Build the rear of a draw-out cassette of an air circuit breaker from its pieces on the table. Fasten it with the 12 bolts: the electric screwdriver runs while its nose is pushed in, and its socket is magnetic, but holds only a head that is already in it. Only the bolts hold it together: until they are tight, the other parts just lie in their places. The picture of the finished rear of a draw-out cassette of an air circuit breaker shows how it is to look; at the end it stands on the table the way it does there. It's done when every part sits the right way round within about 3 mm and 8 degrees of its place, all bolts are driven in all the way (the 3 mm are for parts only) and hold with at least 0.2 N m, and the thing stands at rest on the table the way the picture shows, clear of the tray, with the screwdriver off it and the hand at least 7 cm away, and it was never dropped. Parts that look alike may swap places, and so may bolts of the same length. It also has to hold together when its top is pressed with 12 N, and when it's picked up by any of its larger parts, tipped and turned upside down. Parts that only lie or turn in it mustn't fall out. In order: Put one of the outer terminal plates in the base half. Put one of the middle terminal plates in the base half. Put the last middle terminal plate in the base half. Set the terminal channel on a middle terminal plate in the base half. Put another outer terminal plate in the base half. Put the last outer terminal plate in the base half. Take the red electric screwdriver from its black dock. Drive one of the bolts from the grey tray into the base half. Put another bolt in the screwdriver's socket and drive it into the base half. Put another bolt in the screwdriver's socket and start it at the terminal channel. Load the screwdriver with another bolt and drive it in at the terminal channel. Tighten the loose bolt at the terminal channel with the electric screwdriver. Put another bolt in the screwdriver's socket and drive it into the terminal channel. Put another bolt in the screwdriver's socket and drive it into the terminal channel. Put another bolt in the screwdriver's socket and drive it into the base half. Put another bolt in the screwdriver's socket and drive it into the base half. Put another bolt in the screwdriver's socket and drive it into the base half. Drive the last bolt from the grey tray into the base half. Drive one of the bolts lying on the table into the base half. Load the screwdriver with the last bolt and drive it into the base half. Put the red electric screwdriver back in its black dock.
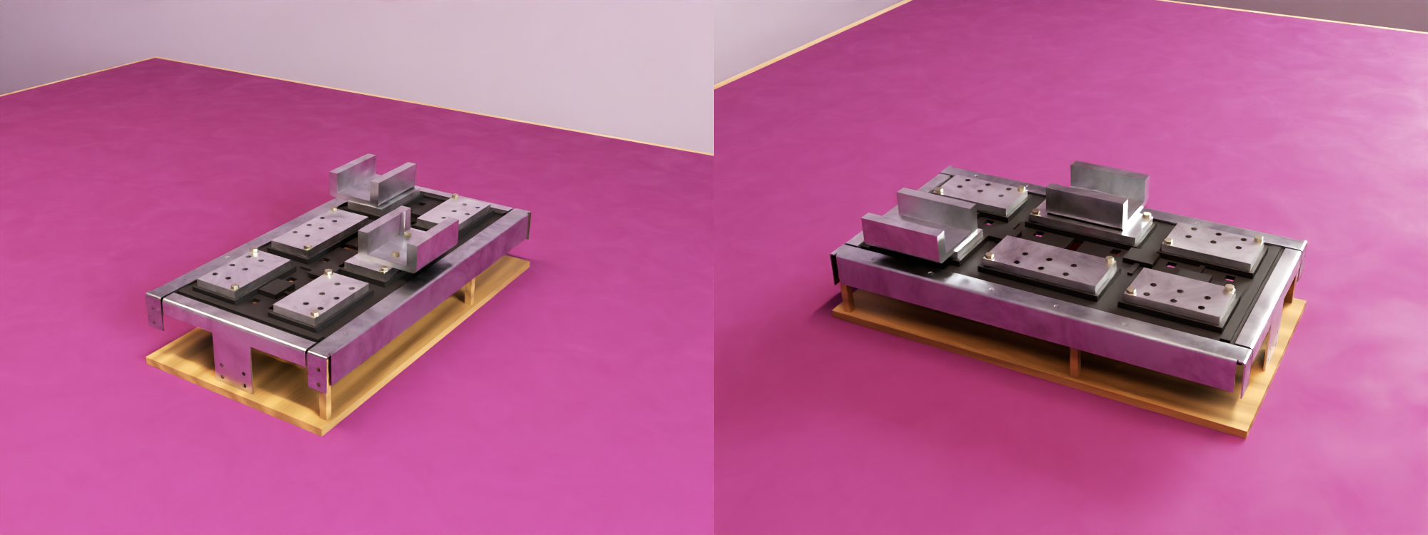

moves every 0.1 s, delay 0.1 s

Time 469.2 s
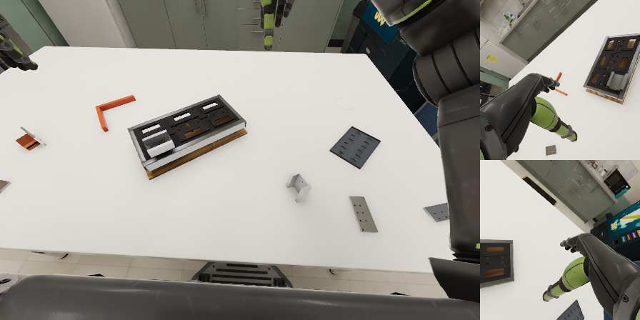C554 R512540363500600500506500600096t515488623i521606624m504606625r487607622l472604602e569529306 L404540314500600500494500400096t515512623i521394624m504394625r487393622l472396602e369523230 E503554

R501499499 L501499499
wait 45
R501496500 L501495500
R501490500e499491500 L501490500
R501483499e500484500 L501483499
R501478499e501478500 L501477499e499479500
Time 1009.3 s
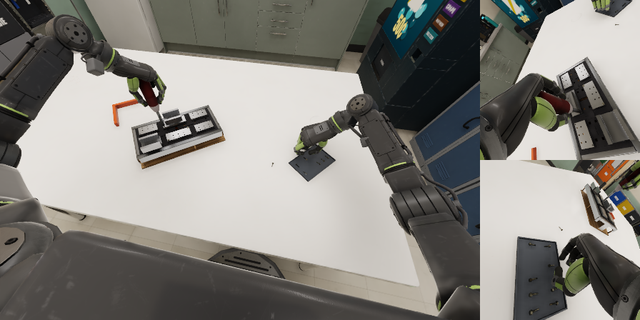C556 R556636346495600500400495492006t518532607i518562608m507544574r490540566l479539559e590593279 L428595370496600498415496447026t514477624i523436625m506435624r490457556l478458551e381566293 E512556

L501499499
L501500499
L500500498
Lt501485497
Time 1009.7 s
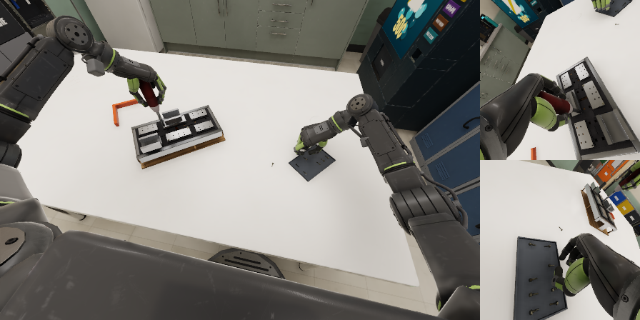C556 R556636346495600500400495492006t518532607i518562608m507544574r490540566l479539559e590593279 L427596370496600498415496447026t514477624i523436625m506435624r490457556l478458551e382567293 E512556

hold
L501498499
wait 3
L501500499
hold
hold
L501501499
hold
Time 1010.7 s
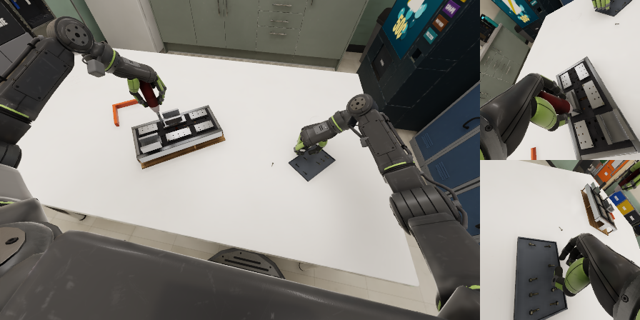C556 R556636346495600500400495492006t518532607i518562608m507544574r490540566l479539559e590593279 L427596370496600499415496447026t515477624i523436625m506435624r490457556l478458551e381567294 E512556

Lm500506498
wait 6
Le504510502
L500501499
L500502499
L500502499t500485496i499506498
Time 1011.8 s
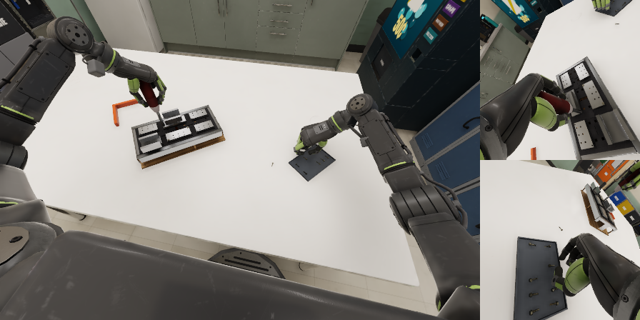C556 R556636346495600500400495492006t518532607i518562608m507544574r490540566l479539559e590593279 L427596370496600499415496447026t515477624i523436625m506435625r490457556l478458551e382569294 E512556

L501503499
L501503499
L500503499
hold
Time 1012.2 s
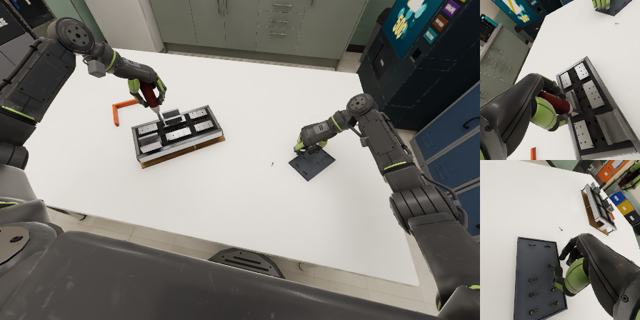C556 R556636347495600500400495492006t518532607i518562608m507544574r490540566l479539559e590593279 L427596370496600499415496447026t515477624i523436625m506435624r490457556l478458551e382569294 E512556

hold
hold
hold
hold
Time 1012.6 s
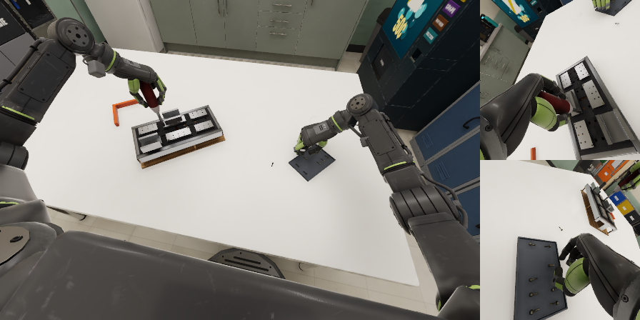C556 R556636347495600500400495492006t518532607i518562608m507544574r490540566l479539559e590593279 L427596370496600499415496447026t515477624i523436625m506435624r490457556l478458551e382569294 E512556

hold
hold
hold
hold
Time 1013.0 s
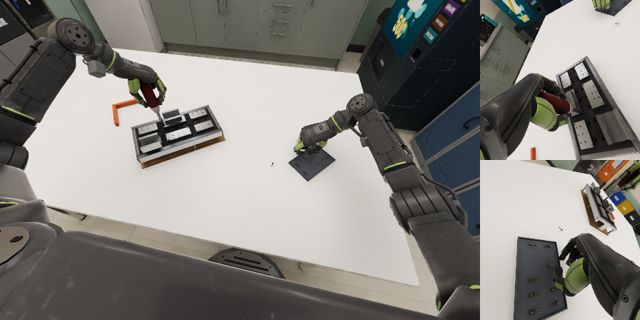C556 R556636347495600500400495492006t518532607i518562608m507544574r490540566l479539559e590593279 L427596370496600499415496447026t515477624i523436625m506435624r490457556l478458551e382569294 E512556

hold
hold
hold
hold
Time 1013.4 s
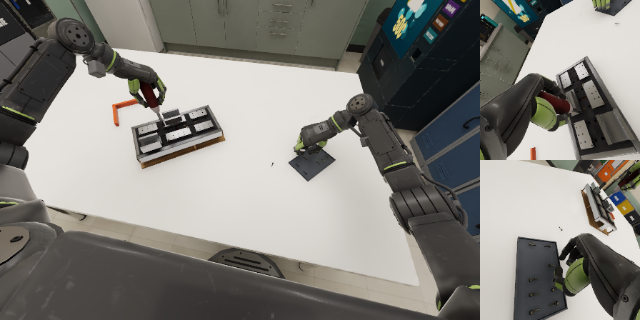C556 R556636347495600500400495492006t518532607i518562608m507544574r490540566l479539559e590593279 L427596370496600499415496447026t515477624i523436625m506435624r490457556l478458551e382569294 E512556

hold
hold
hold
hold
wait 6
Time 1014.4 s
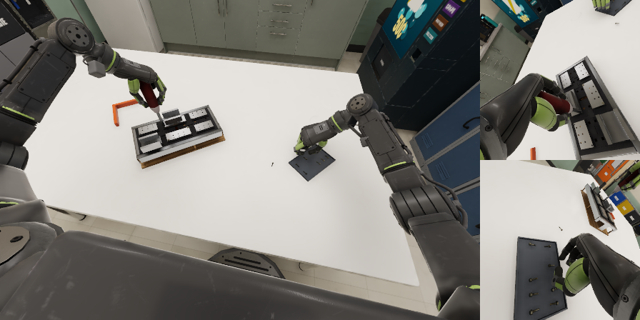C556 R556636347495600500400495492006t518532607i518562608m507544574r490540566l479539559e590593279 L427596370496600499415496447026t515477624i523436625m506435625r490457556l478458551e382569294 E512556

hold
hold
Lt499486497
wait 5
R501501498
R501503497
R501507497
R501510496
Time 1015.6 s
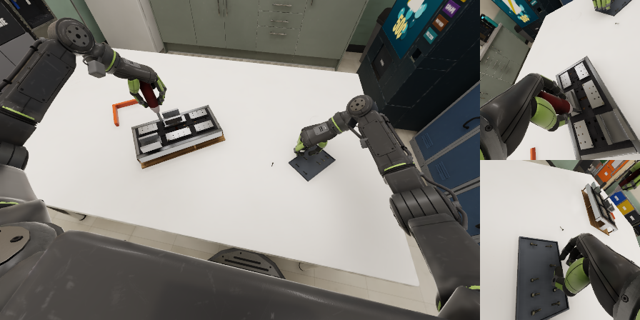C556 R556637346495600500400495492006t518532607i518562608m507544574r490540566l479539559e590594279 L427596370496600499415496447026t515477624i523436625m506435624r490457556l478458551e382569294 E512556

R501510496
R502507497
R501504498
R501503499
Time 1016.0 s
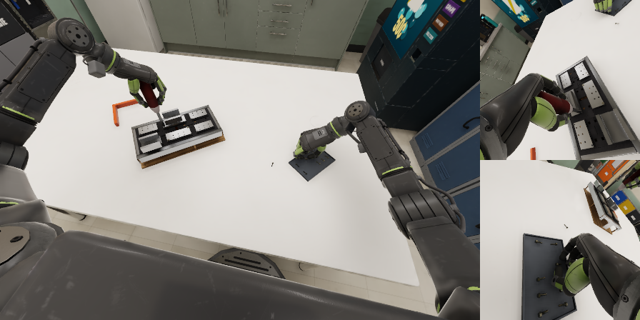C556 R557641345495600500400495492006t518532607i518562608m507544574r490540566l479539559e590595278 L427596370496600499415496447026t515477624i523436625m506435624r490457556l478458551e382569294 E512556

hold
R500501499
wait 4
Rt500502499i500498499
Rt501505498i501495498m500500497r500500497l500500498
R500501499t501506498i501494498l501500497
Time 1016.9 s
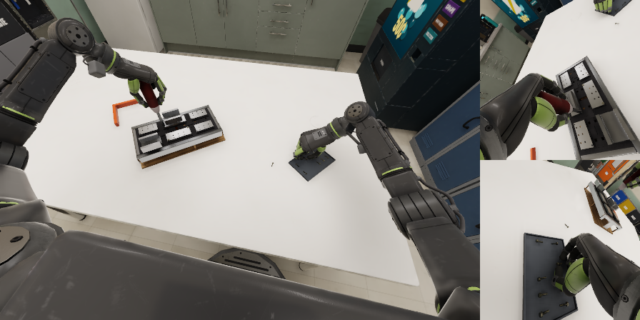C556 R557642345495600500400495492005t518533606i518562608m507544574r490540566l479539559e590596278 L427596370496600499415496447026t514477624i523436625m506435625r490457556l478458551e382569294 E512556

R500501499t500504499i500497499m500500497r500500497
Rt500503499i500497499m500500497r500500497l501501497
R500501499t500503500m500500497r500500497
Ri500498500m500500497l500500498
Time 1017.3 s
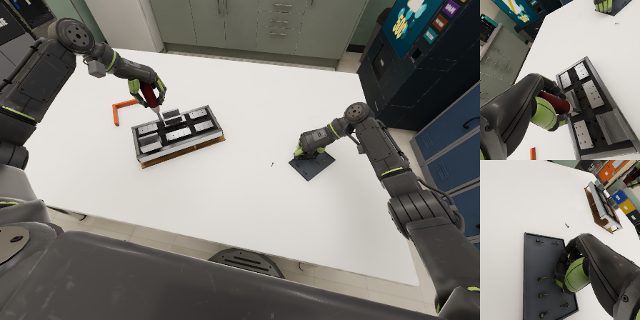C556 R557642345495600500400495492000t518538604i519557606m507544570r490540562l479539556e590596277 L427596370496600499415496447026t514477624i523436625m506435625r490457556l478458551e382569294 E512556

R501501499m500500497r500500497l500500498
Rt500500501i500500501m500500497l500500498 Li499506499
Ri500499501m500500497r500501498
Rm500501498l500501499
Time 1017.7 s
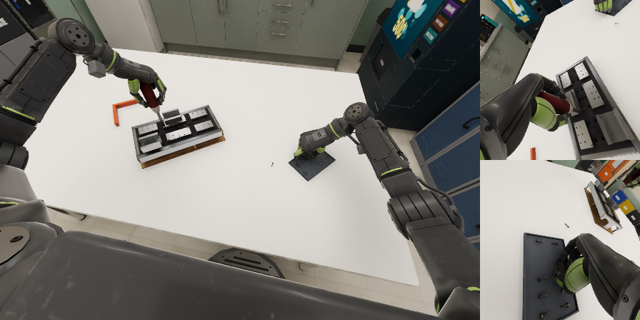C556 R557642345495600500400495492000t518540604i519555605m507544566r490540559l479540553e590596278 L427596370496600499415496447026t514477624i523436625m506435625r490457556l478458551e382569294 E512556

R501502499t500501500
Rt500502499i500497499m500501499r499501499l500501499
Rt500503499l500501499
R501501499m500500499r500501498
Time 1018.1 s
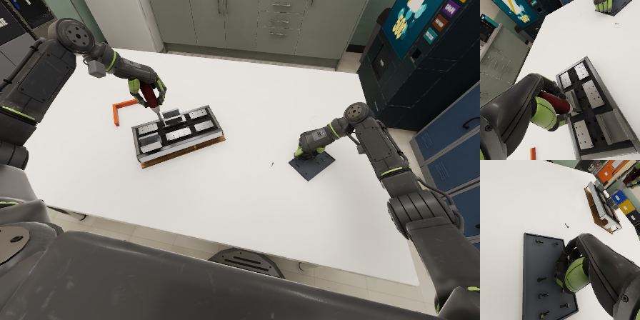C556 R557642345495600500400495492000t518540604i519555606m507545564r490541558l479541552e590596278 L427596370496600499415496447026t514477624i523436625m506435625r490457556l478458551e382569294 E512556

Rm500500499
Rt500503499i500497499r500501499
Lt500485496
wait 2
Re490510499
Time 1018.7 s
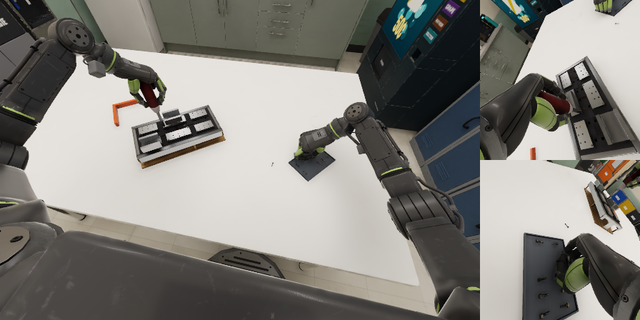C556 R556642345495600500400495492000t518541604i519555606m507545563r490543556l478542551e590596278 L427596370496600499415496447026t515477624i523436625m506435625r490457556l478458551e382569294 E512556

hold
R500500499
R501497499500500500500l500500499
R501493499
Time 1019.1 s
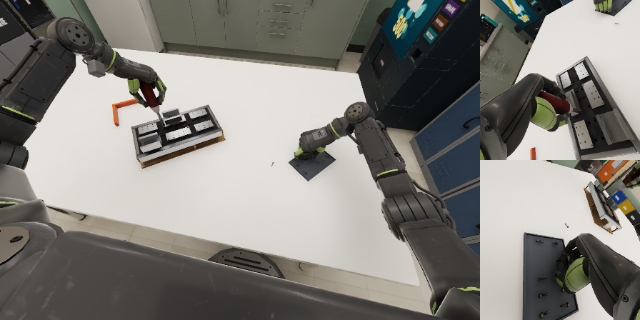C556 R557642345495600500400495492000t518541604i519555606m507545563r490543556l478542551e587598277 L427596370496600499415496447026t515477624i523436625m506435625r490457556l478458551e382569294 E512556

R501489499
R501490499
R501492499
hold
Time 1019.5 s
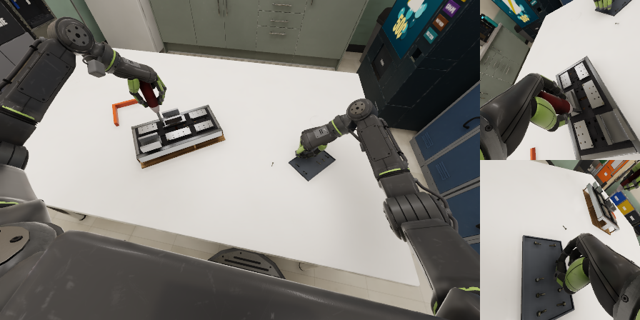C556 R557639345495600500400495492000t518541604i519554606m507545563r490543556l478542551e588597277 L427596370496600498415496447026t515477624i523436625m506435625r490457556l478458551e382569294 E512556

Rt500502500
hold
hold
Li499506498
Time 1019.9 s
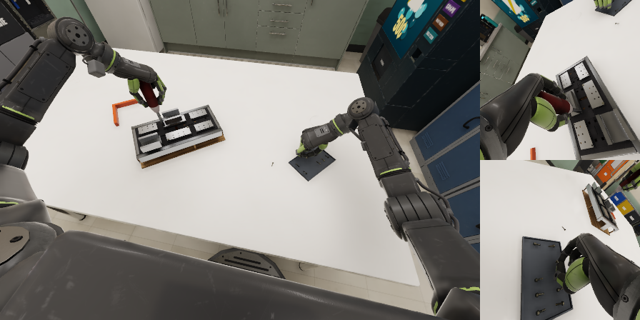C556 R557638345495600500400495492000t518541604i519554606m507545563r490543556l478542551e588597277 L427596370496600498415496447026t515477624i523436625m506435624r490457556l478458551e382569294 E512556

Ri500496499
hold
Ri501496498
Rt501504498i501496498
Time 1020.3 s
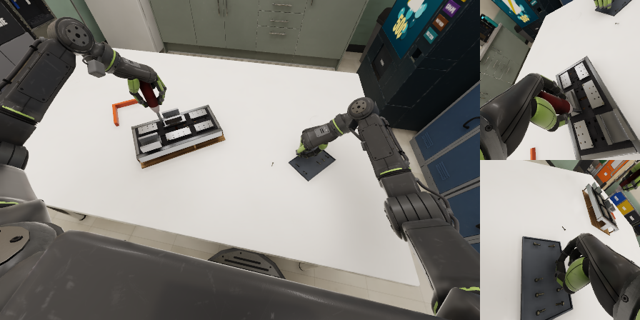C556 R557638345495600500400495492000t518541605i519554607m507545563r490543556l478542551e588597277 L427596370496600498415496447026t515477624i523436625m506435624r490457556l478458551e382569294 E512556

hold
Rt500504498
hold
hold
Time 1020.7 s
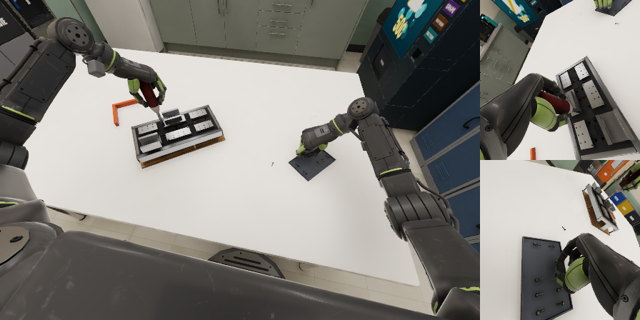C556 R557638345495600500400495492000t518541605i519554607m507545563r490543556l478542551e588597277 L427596370496600499415496447026t515477624i523436625m506435624r490457556l478458551e382569294 E512556

hold
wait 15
Rt501503499
hold
hold
